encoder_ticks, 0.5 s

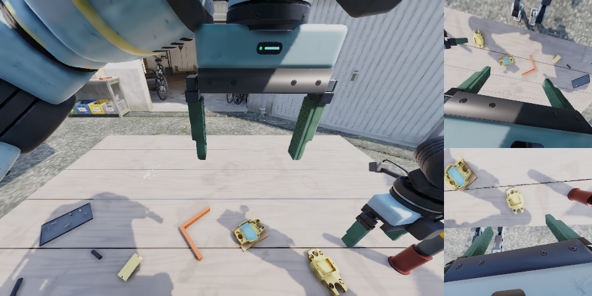R joints 102 76 -62 129 99 -100 44, 370 -334 211, -3 7 -100, 15 -99 -7, 110. L joints 142 2 -64 86 -65 116 -84, 364 -35 453, 0 0 -100, 0 100 0, 110. Torso joints 396. Base. Camera 206 0 559, 83 0 -56, 0 -100 0
3205,2915,1340,3518,3174,913,2553,110,3661,2070,1318,3031,1310,3366,1091,110,396,0,0,2048

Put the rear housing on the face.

3269,2858,1255,3545,3129,909,2568,110,3654,2072,1315,3036,1307,3361,1091,110,399,0,0,2048
